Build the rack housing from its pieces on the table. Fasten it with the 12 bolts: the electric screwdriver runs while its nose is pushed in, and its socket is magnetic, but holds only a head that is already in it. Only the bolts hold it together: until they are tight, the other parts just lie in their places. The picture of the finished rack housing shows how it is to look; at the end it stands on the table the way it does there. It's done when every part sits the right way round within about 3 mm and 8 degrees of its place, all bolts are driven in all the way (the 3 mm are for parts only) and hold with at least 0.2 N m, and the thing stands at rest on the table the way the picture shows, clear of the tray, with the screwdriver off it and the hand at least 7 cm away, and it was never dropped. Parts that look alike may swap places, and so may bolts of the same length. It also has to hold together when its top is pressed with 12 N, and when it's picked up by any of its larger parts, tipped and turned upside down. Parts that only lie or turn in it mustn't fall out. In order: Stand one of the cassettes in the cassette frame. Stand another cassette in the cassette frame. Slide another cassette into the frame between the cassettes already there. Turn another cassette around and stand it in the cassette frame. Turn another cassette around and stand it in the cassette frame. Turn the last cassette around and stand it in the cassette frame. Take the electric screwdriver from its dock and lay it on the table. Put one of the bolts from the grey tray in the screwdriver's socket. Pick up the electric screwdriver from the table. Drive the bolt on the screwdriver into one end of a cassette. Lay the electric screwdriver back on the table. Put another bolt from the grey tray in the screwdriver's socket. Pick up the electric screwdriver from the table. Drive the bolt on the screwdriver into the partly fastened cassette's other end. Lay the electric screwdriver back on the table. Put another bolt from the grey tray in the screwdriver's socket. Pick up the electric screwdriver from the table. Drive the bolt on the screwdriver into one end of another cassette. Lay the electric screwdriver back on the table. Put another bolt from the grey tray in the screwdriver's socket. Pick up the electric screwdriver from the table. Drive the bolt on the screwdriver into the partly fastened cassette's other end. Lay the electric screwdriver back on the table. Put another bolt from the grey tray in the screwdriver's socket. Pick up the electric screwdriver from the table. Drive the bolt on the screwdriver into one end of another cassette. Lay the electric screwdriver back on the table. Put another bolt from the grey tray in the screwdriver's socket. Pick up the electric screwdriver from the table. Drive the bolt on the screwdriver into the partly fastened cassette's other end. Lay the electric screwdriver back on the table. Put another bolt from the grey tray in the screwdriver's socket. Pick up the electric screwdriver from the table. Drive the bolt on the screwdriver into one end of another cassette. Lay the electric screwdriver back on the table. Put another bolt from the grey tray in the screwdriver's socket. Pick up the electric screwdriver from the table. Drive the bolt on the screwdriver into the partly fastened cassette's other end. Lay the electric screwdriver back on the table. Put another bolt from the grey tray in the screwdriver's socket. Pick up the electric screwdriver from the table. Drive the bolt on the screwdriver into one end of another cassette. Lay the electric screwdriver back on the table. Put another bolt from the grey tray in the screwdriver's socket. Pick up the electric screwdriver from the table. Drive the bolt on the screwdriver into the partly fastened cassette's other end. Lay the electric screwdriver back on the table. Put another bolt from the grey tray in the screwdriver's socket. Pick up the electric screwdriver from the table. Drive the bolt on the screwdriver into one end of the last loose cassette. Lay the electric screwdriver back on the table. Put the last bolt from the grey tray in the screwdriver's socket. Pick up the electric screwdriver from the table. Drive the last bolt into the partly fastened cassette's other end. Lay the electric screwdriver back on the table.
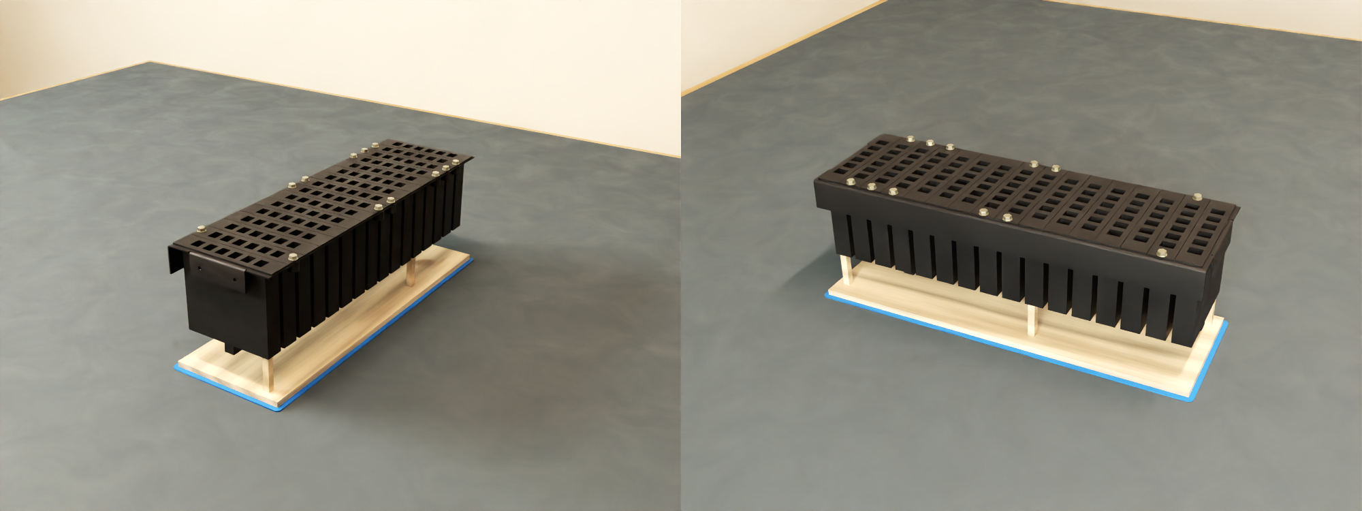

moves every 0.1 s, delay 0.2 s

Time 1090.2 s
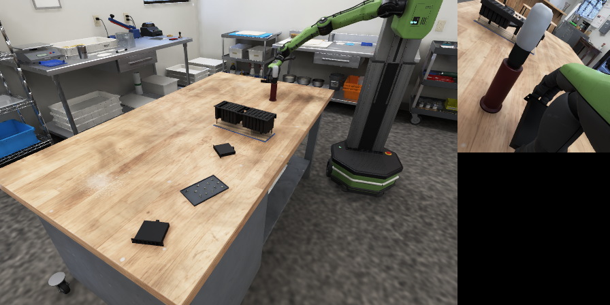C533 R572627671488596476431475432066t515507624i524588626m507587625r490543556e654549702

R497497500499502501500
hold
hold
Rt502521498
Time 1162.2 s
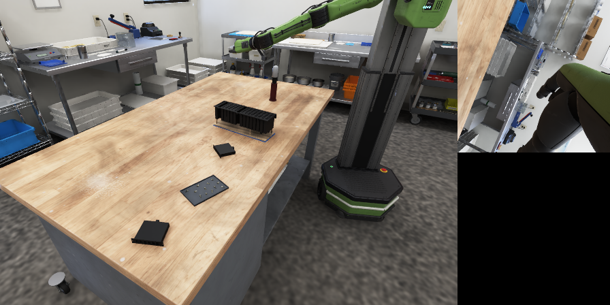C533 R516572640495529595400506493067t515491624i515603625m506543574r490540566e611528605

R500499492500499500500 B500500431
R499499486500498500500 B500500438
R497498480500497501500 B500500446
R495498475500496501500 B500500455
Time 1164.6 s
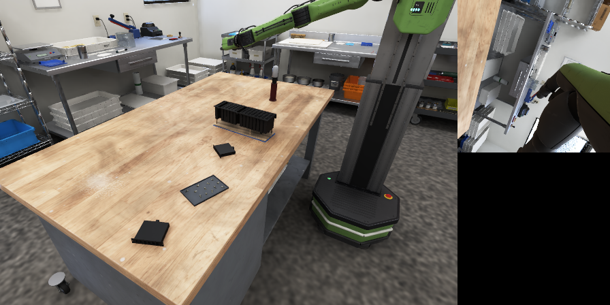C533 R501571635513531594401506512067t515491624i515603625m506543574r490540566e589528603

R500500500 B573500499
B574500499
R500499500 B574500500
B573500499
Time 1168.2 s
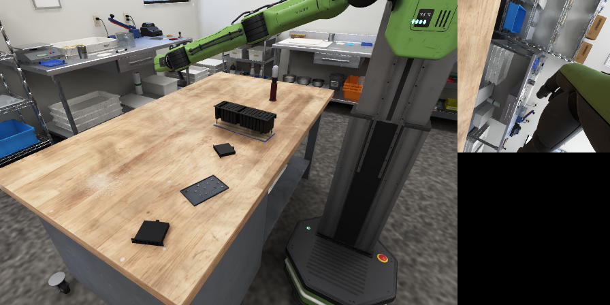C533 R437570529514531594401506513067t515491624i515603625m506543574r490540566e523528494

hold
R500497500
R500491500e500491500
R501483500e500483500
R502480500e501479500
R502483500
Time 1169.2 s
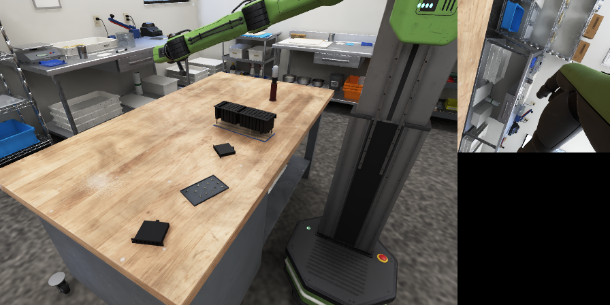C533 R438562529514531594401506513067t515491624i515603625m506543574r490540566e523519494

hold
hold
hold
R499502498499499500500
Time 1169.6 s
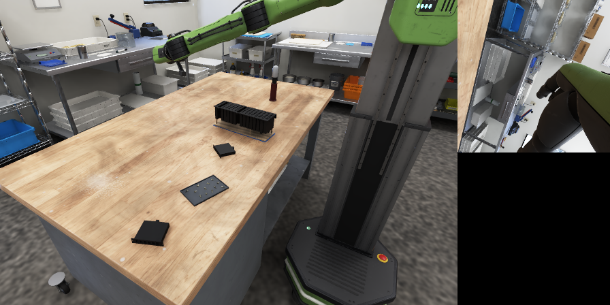C533 R437562529514531594401506513067t515491624i515603625m506543574r490540566e523519494

R497511493497495502500
R495522488495491503500
R495533482492487504500
R497540478489485504500
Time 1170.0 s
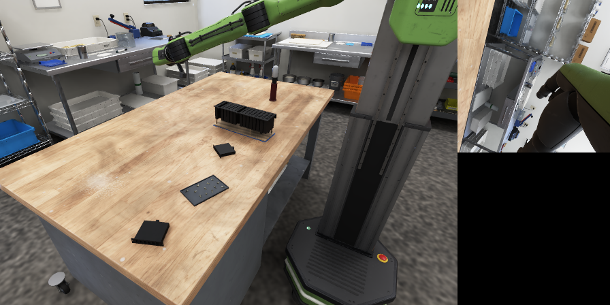C533 R436565527509534594400504508067t515491624i515603625m506543574r490540566e523520494

R502543477487485503500
R507543478487486502500
R512543478486487500500
R516542478485488499500
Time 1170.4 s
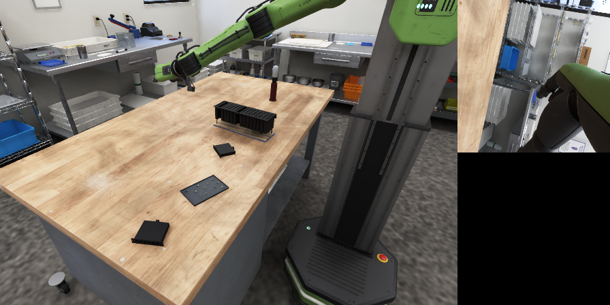C533 R435583518488548587401499487067t515491624i515603625m506543574r490540566e527524498

R520541478484489497500
R523540478484491496500
R526538480484492495500
R529536482484493494500
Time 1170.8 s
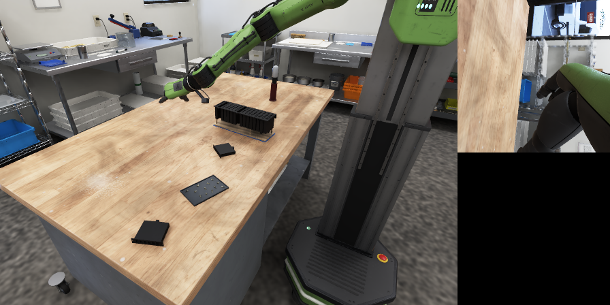C533 R442601508475566571405496470067t515491624i515603625m506543574r490540566e532526504

R532534484483494493500
R535532484483495493500
R538530483484496492500
R540526483484497491500
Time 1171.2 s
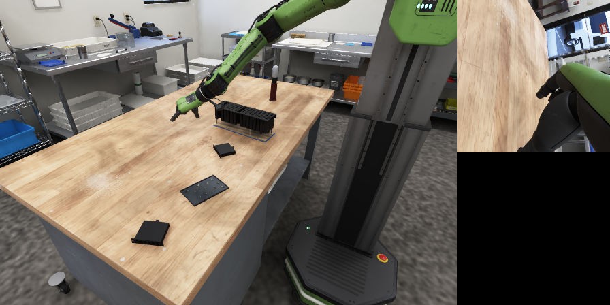C533 R454617499475583550408496462067t515491624i515603625m506543574r490540566e538528508

R544524485484498490500
R546521486485498490500
R547518488485499489500
R546515490485500489500
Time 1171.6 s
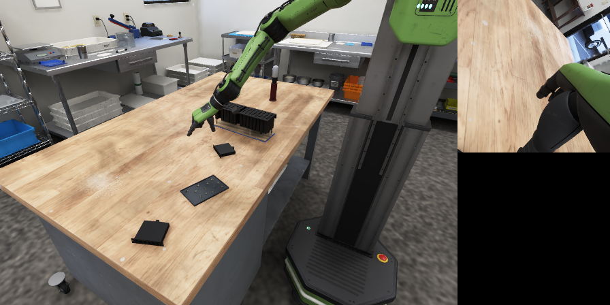C533 R472629490485595528409498458067t515491624i515603625m506543574r490540566e543529513

R540510493487500490500
R532506495490500491500
R523503497492501493500
R515501499495501496500
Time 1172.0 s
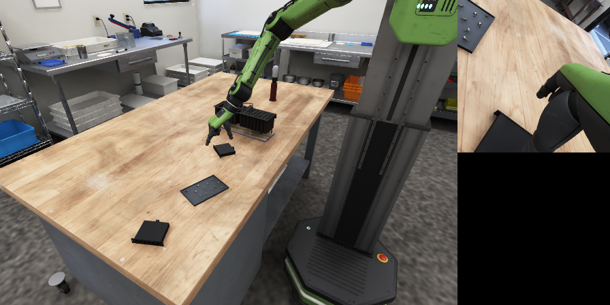C533 R491635485500600508409503458067t515491624i515603625m506543574r490540566e548528518

R507500499498500498500
R502499499
hold
hold
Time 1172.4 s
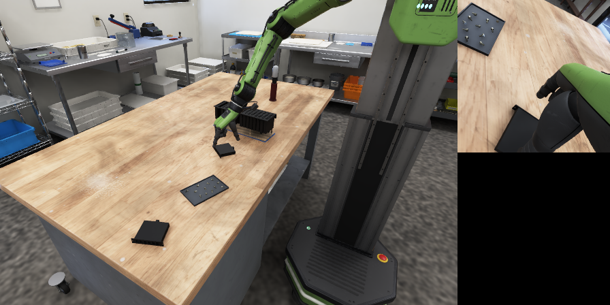C533 R496636484505600501409506458067t515491624i515603625m506543574r490540566e550527520

hold
Rt500499500i501501500m500500502
Ri504502500m499502516
Rt500498500i506502500m498519539
Rt500497499i506502500m500552546
Ri505502499m501554532
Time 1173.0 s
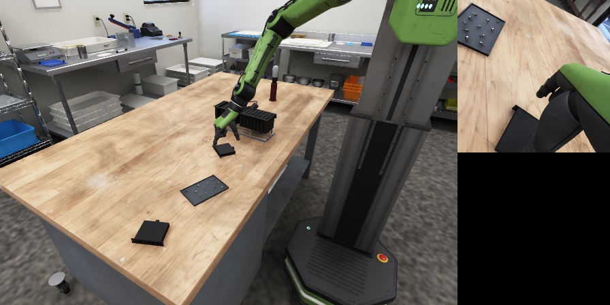C533 R496635484506600501409506458068t515491624i516604625m506543579r490540566e550527520

Ri503501500
Rm501516500
Rm500509499
hold
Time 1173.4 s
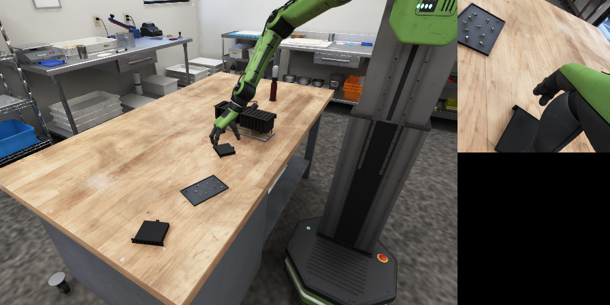C533 R496635484506600502409506458096t515488623i523604625m506597626r490540566e550527520

hold
hold
Rm500501500
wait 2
R501500500t500503501i500498501m500497500
R501504500499501500500
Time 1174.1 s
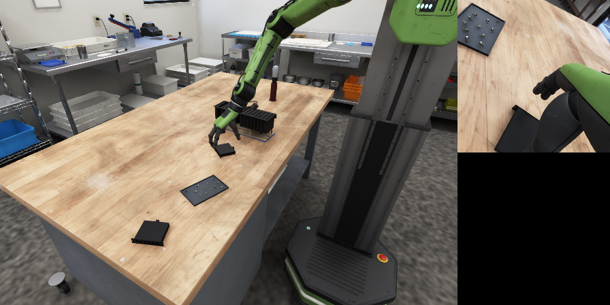C533 R496635484506600502409506458096t515488623i523605624m506606625r490540566e550527520

R501508499498501501500
R501512498497502501500
R502515499497503501500
R502515500498502501500
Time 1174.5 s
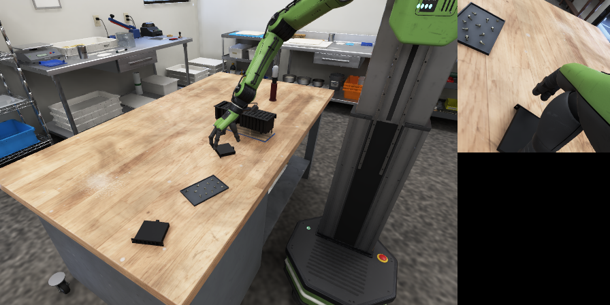C533 R496638484505600500409504459096t515491624i523603625m506604625r490540566e551529520

R501515499499501502500
R499513499501500502500
R499511499501500502500
R500509500
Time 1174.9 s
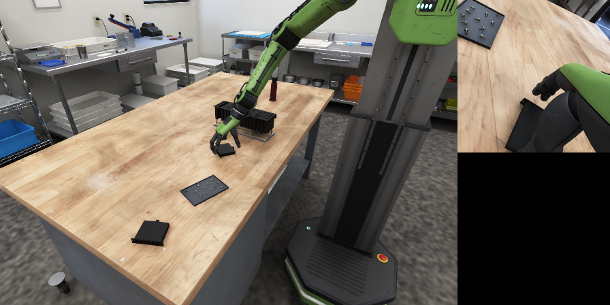C533 R497644484503600497408501462096t515491624i523603625m506603625r490540566e556537517

R501507500
hold
hold
hold
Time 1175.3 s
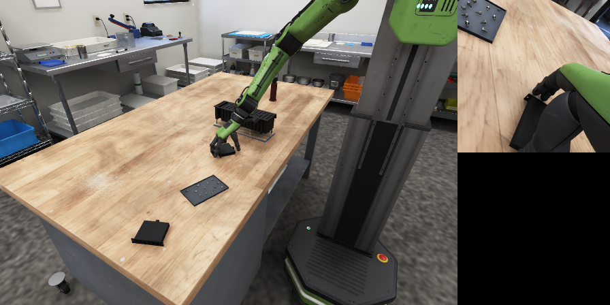C533 R497648484501600498408500462096t515491624i523603625m506604625r490540566e558541514

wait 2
Rt500508500i500492500m500491500
Rt500512500i500488500m500488500
Rt500512500i500489500m500488500
Rt500511500i500489500m500488500
Rt500503500i500498500m500498500
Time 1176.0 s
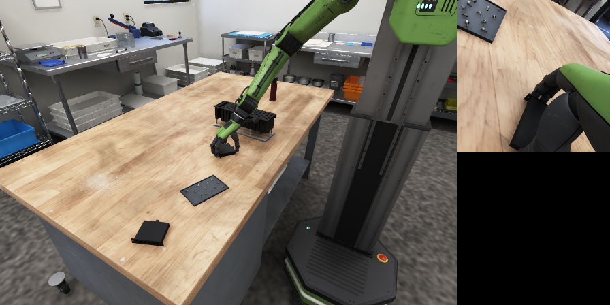C533 R497648484501600498408500462078t515500624i523593625m506594625r490540566e558542514

Rt500506500i500497500m500498500r500500499
Rt501511500i500496500m500497500r500500497
hold
Rt500511500i500494500m500495500r500500497
Ri500493500m500494500r500500497
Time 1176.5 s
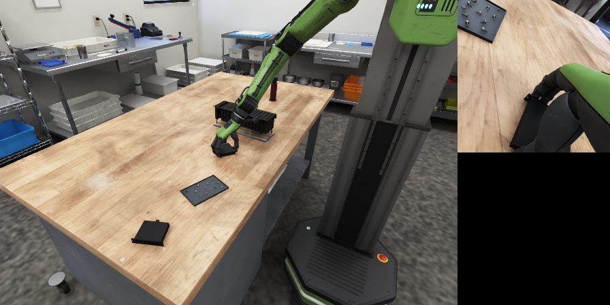C533 R497648484501600498408500462069t515505624i523589625m506589625r490540565e558542514

hold
Rr500500497
hold
Rt500514499i500493500r500501497
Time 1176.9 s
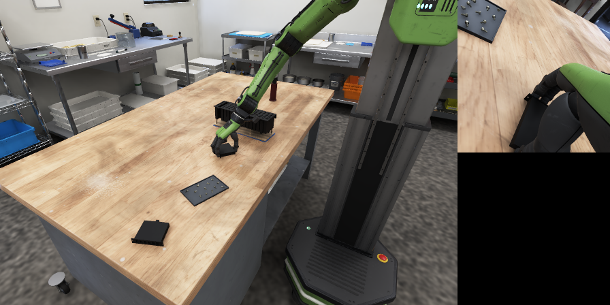C533 R497648484501600498408500462068t515506624i524589625m506588625r490540561e558542514

Rt501521499i499489500m500491499
Rt501522499m500490499
R501500500i499487500m500489499r500501499
Rt501522498
Rr500501499
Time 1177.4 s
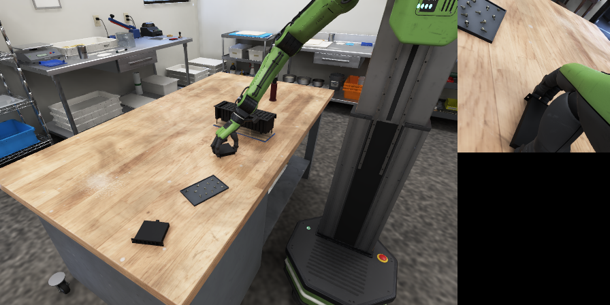C533 R496648484501600498408500462067t515507625i523588625m507588625r490542557e558542514

Rr500501499
hold
hold
Rm499490499
hold
hold
hold
hold
hold
hold
Rt502522498
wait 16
R501493501
R500484501501500498500
R495482497501506498500
R488486491501514500500t501522498
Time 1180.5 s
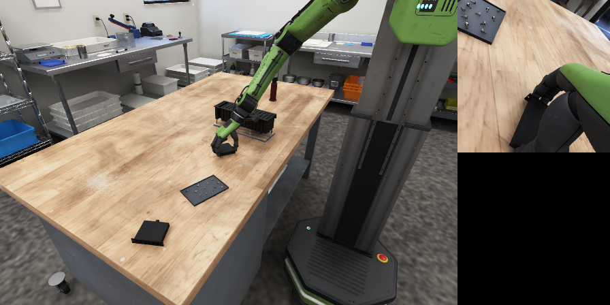C533 R496646484502600498408501461066t515507625i523588625m506587625r490543556e558541515

R485489487501519501500
R486490487501520502500
R487491489501520502500
R487491491501520503500
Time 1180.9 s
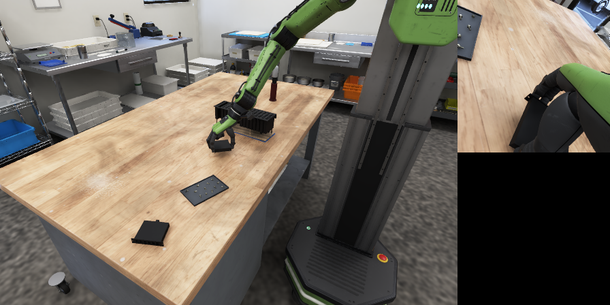C533 R492640480502600499402501482066t515507625i523588625m506587625r490543556e554536516

R488492492501520503500
R490493492500521503500
R491494492500521503500
R492494493500520503500
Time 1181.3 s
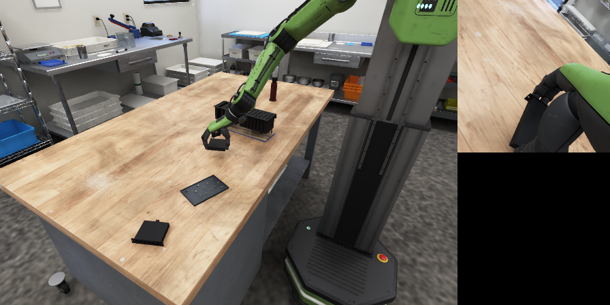C533 R486637477497600500401497512066t515507625i523588625m506587625r490543556e552539513

R494495494500518503500
R496496495500516502500
R498497496500512501500t500522498
R499498498499508501500
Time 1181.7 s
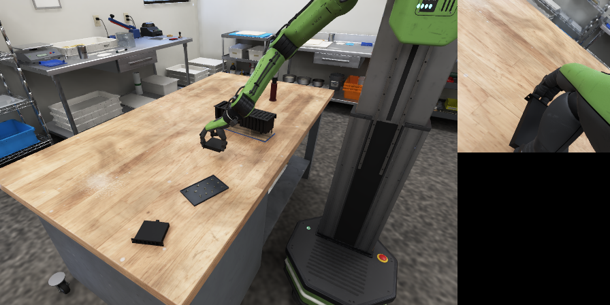C533 R483635474493600501409493540066t515507625i523588625m506587625r490543556e552544507

R500499499
R500499500500501500500t501522498
hold
hold
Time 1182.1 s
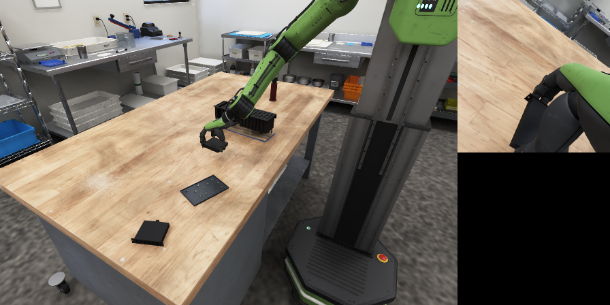C533 R482634473491600501414492550066t515507625i523588625m506587625r490543556e552546505

hold
B500500497
R502500506500502500500 B500500484
R504501519500504501500 B500500466
R507502532501505501500 B500500453
R509501531500505501500 B500500452
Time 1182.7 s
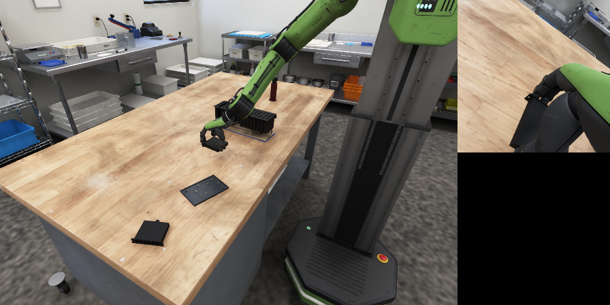C533 R483634476491600501415492552066t515507625i523588625m506587625r490543556e553546506

B500500463
R498499492500499500500i500487500 B500500482
R490498473500496499500
R488498468500495498500
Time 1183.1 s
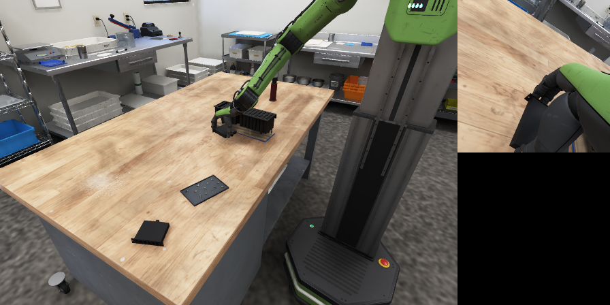C533 R492635507490599503427490567066t515507625i523588625m506587625r490543556e562542522

R492498478500496498500
R496499490
R499499497500499500500
Rt502522498
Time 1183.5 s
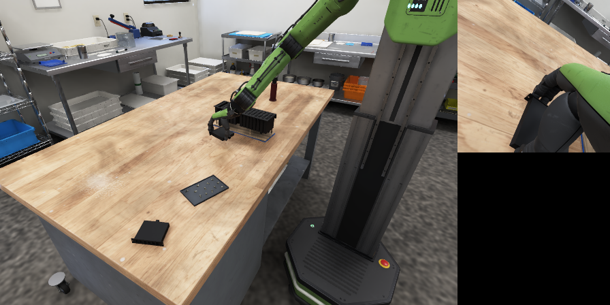C533 R488634497492600503423492563066t515507625i524588625m506587625r490543556e561546517

hold
hold
R501500500
R500499500
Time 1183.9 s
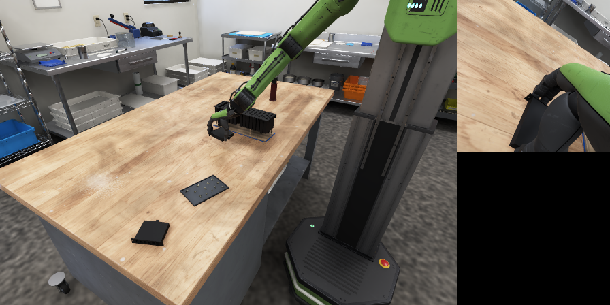C533 R487634497492600503422492562066t515507625i524588625m506587625r490543556e561547517

R500499500
hold
hold
Rt501522498
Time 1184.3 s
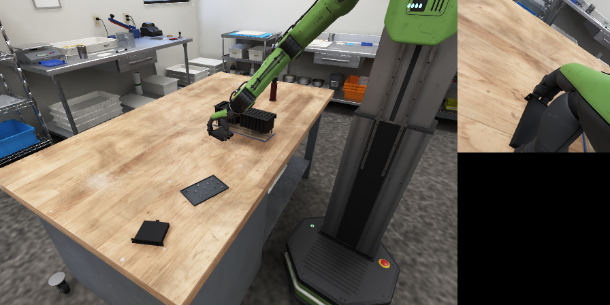C533 R487634497492600503422492562066t515507625i524588625m506587625r490543556e561546517

hold
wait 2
R500500499500501500500
R499502499500504500500
R498504498499509500500
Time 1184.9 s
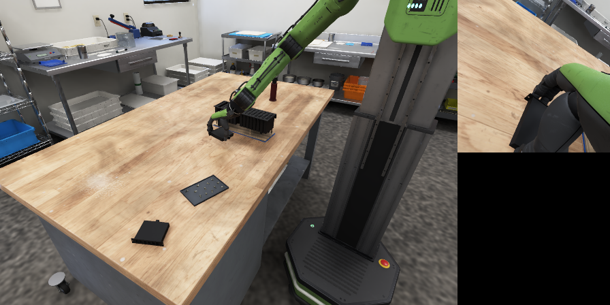C533 R487634497492600503422492563066t515507625i524588625m506587625r490543556e561546517

R497506496499514500500
R498509494499517500500
R500510491498518499500
R501510489499518499500
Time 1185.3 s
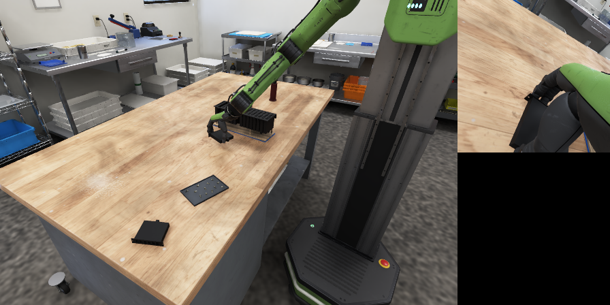C533 R486636496492600503433492574066t515507625i524588625m506587625r490543556e560550512

R502509488499516498500
R504507487499514498500
R504504489499510499500
R503503493500506499500
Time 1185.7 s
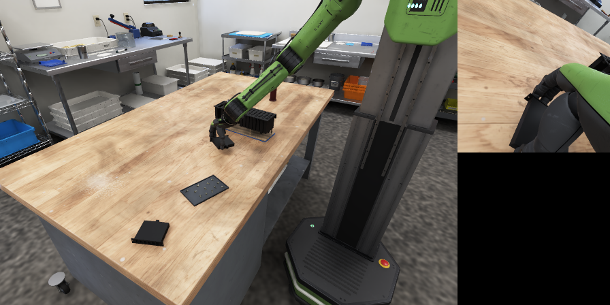C533 R487641491494600502454495589066t515507625i524588625m506587625r490543556e558556501

R502502496500503499500
hold
hold
hold
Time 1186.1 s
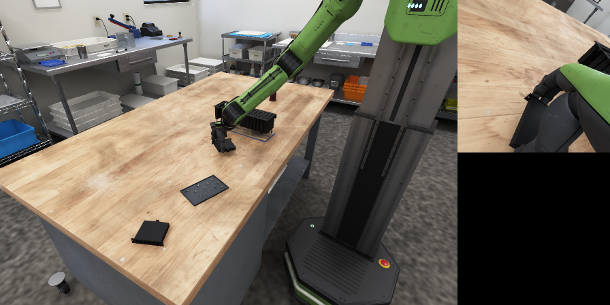C533 R488642488496600502462497592066t515507625i524588625m506587625r490543556e557559495

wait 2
R500502500500498500500
R500504500499497499500
R500507500499496499500
R500509499498495499500
R500509499498499499500
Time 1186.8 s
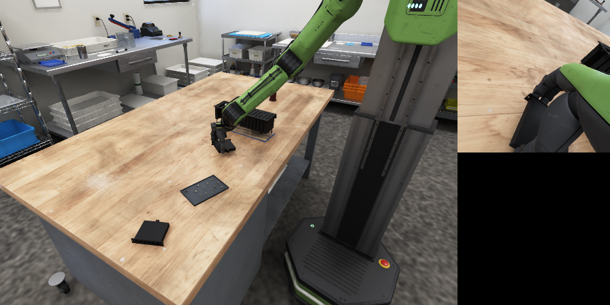C533 R488643488497600501459498591066t515507625i524588625m506587625r490543556e557559495

R500507500499503499500
R500505500500504500500
R500504501500503500500
R500502500500502500500
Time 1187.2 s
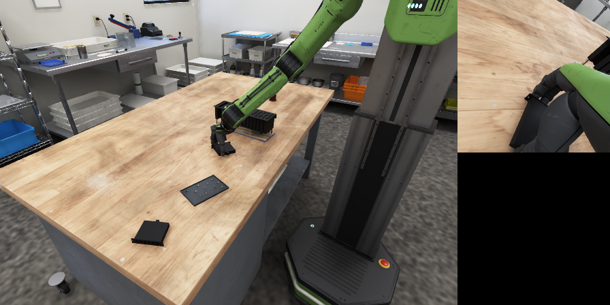C533 R488647488498600499459500591066t515507625i524588625m506587625r490543556e557559493

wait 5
R500501500t501519499i499489500m499492499
Rt500508500i500496500m500496500
R501500500t500499500i500501500m500501500
Rt500498500i500502500m500502500
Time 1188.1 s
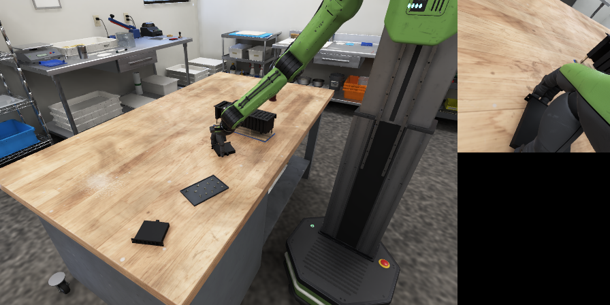C533 R488648488498600499461500592066t515506625i524588626m506587625r490543556e556560491

R501499500t500497500i500503500m500503500
R501497500t500497500i500504500m500504500
R500495500500500501500t500490500i500510500m500511500r500499504
R499491499501499501500t500487499i500512500m500514500r500498506
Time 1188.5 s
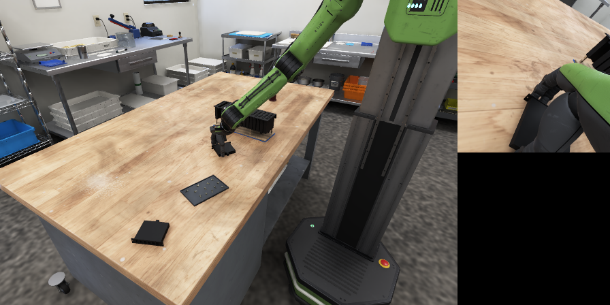C533 R488647488498600499461500592072t515503625i524591625m507590625r490543556e556560492

R499487499502499501500r500497507
R500480499503499502500r500499505
R500474499503498502500i500501500r500500504
R500480499
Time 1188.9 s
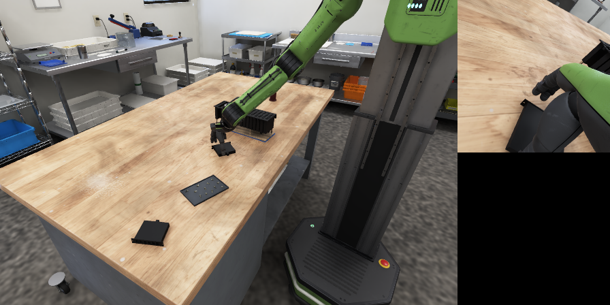C533 R488643488496600501460497592096t515490624i524604625m507604625r490540562e557559495

R500493499501500500500
Rr500500501
R500500499500500500500
hold
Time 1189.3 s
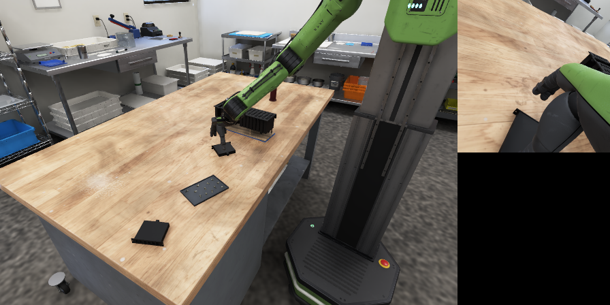C533 R488636488494600504459494591096t515490624i524604625m507605625r490540565e557557499

hold
hold
hold
hold
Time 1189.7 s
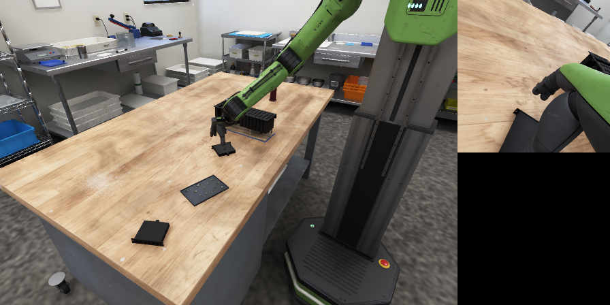C533 R488636488494600504459494591096t515490624i524604625m507605625r490540566e558557499

hold
R500500500
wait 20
R500500502
R497499509500497502500
R493498519501493503500
